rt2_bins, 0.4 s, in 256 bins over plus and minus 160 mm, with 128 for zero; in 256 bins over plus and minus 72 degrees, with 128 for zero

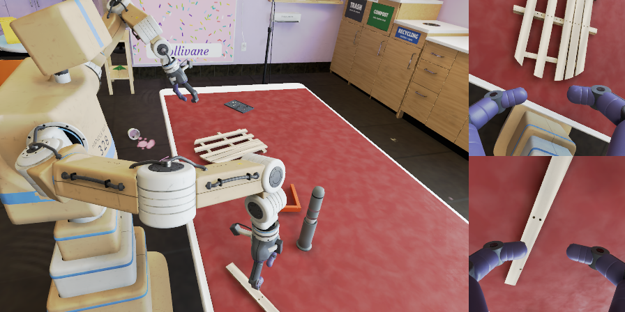R 472 -430 90, 10 -5 -99, 71 71 4, 38, tips 0 -28 131, 0 27 131. L 399 290 236, 42 0 -91, 48 -85 22, 38, tips 0 28 130, 0 -27 131. Base. Camera 231 -860 758, 25 79 -56, 96 -27 6

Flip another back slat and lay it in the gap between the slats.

0 128 99 110 132 136 97 179 128 128 128 128 128 128 128 127 128 128 128 128 177 128 128 128 128 128 128 128 128 128
